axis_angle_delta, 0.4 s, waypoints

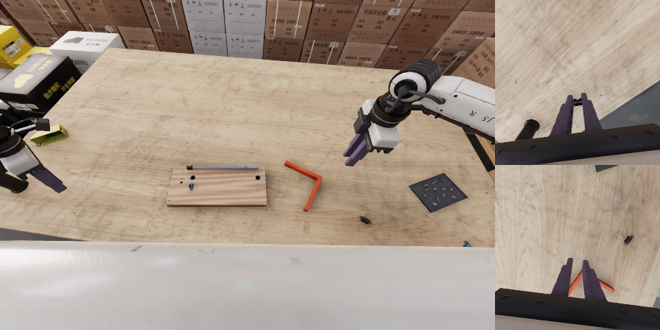R 461 -300 108, 0 1 -100, -100 9 0, 22. L 380 574 64, -10 8 -99, -63 -78 0, 19. Base. Camera 138 1 593, 52 1 -86, 1 -100 0

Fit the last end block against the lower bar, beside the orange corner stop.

right position: 0.0 0.0 0.0
left position: 0.3 -2.4 1.0; rotation: -0.21 -0.13 -0.97 33.2; gripper: 1.7
base: 0.0 0.0 0.0
